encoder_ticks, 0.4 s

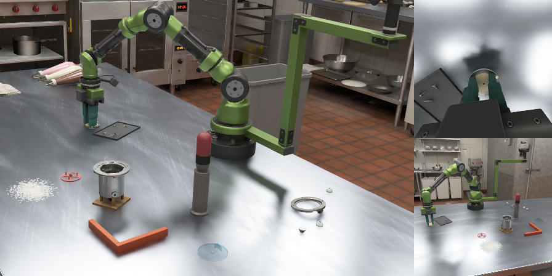R joints 38 46 -22 86 5 60 -91, 304 -389 22, 2 0 -100, 15 -99 0, 21. Camera 1037 1230 657, -57 -74 -36, -81 59 6
2480,2576,1802,3021,2109,2735,1007,21

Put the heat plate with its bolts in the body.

2424,2515,1787,3065,2090,2753,1060,23
